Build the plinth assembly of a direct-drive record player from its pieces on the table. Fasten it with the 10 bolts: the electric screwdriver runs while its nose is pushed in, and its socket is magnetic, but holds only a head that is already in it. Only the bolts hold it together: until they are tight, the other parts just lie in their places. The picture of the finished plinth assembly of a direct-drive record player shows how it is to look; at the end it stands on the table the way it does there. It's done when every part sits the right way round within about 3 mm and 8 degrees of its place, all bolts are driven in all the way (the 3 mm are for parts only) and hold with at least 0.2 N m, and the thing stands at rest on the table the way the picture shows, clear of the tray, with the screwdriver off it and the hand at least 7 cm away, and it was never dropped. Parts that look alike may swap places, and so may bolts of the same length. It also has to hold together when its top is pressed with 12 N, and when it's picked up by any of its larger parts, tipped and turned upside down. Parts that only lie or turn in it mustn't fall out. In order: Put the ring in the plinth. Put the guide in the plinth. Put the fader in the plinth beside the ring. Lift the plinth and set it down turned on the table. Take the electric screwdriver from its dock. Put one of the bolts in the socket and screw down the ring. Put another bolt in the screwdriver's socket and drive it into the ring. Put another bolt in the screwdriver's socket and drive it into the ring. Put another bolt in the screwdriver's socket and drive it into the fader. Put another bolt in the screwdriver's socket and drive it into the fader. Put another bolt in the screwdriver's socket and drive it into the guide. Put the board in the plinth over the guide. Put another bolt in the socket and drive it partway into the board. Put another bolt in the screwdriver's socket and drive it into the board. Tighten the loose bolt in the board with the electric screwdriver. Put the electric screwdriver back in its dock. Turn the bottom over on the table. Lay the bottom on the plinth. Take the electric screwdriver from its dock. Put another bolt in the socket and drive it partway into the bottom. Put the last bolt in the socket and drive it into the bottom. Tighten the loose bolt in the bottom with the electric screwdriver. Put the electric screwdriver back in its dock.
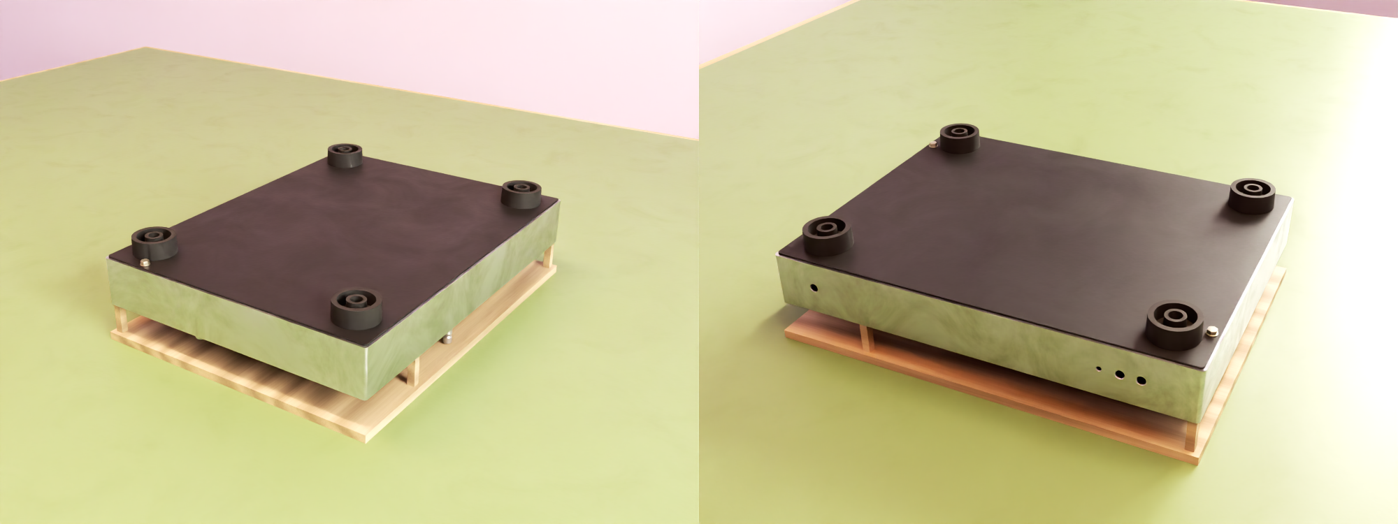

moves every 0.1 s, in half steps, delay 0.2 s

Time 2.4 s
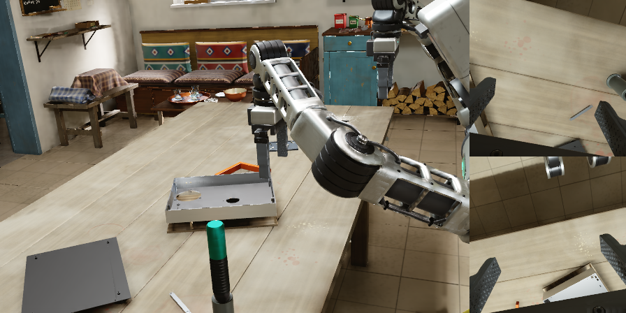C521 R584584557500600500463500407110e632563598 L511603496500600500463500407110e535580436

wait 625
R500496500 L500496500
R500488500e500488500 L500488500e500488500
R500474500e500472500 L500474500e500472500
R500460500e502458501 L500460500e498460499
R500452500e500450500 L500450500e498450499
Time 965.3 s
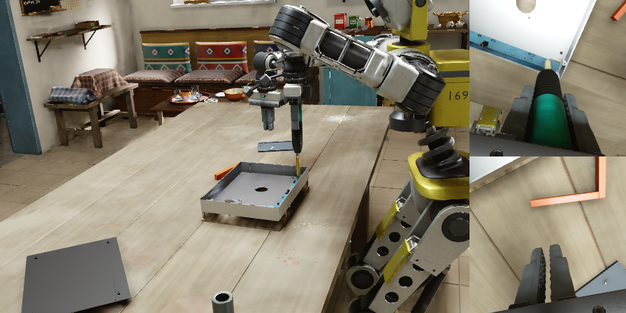C521 R518634655500600500418500557007e575584699 L536618608500600500528500596031e528541540

L500500500
hold
hold
hold
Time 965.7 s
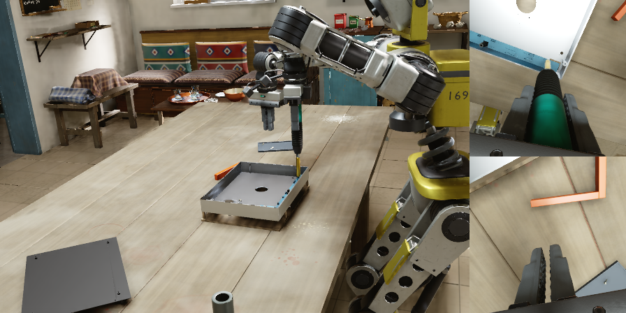C521 R518634655500600500418500557007e575584699 L536619608500600500527500596031e528541539

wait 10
L500500500
hold
L502502501
hold
L499500502
L498498499
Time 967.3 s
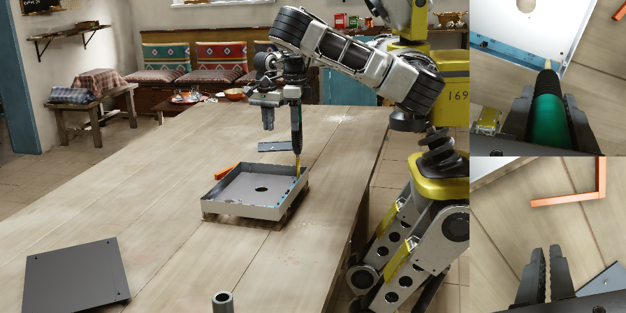C521 R518634655500600500418500557007e575584699 L536619608500600500527500596031e527541540

L497498496
L500498496
L502498496
L504498500
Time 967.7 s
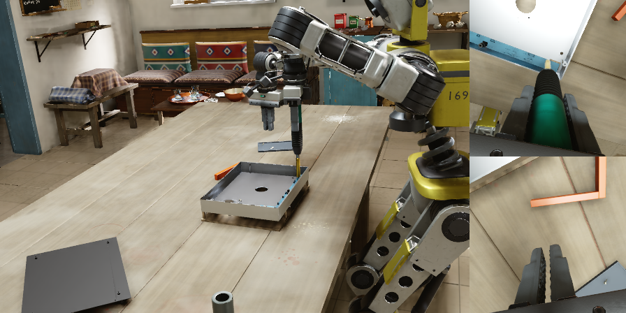C521 R518634655500600500418500557007e575584699 L536619607500600500528500596031e527541539

L504500502
L503500504
L499500502
hold
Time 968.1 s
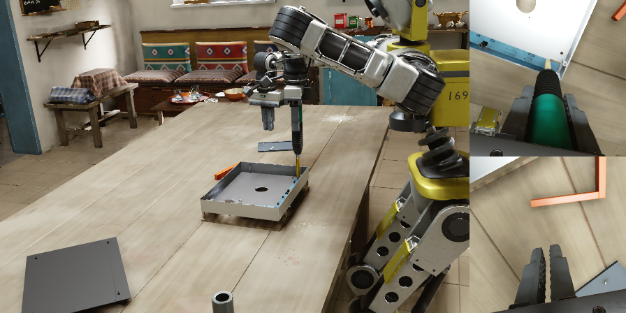C521 R518633655500600500418500557007e575584699 L536619608499600500527500596031e528541540

L499500497
hold
hold
hold
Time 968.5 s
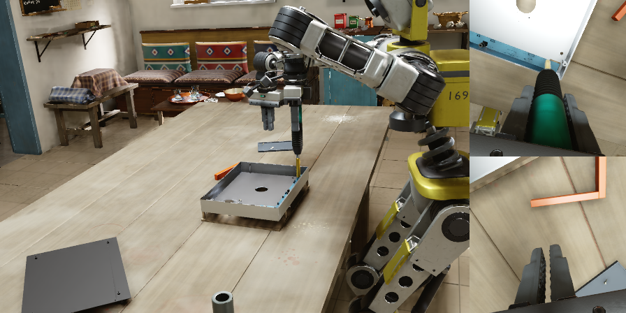C521 R518634655500600500418500557007e575584699 L536619608500600500528500596031e527541539

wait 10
L500502500
L500504500
L500508500
L500510500
hold
hold
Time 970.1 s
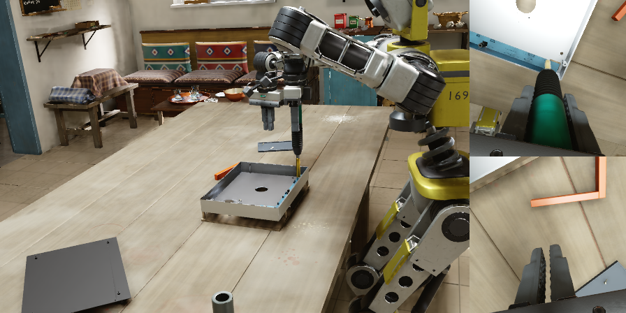C521 R518633655500600500418500557007e575584699 L536620608500600500527500596031e527542540

hold
hold
L500506500
hold
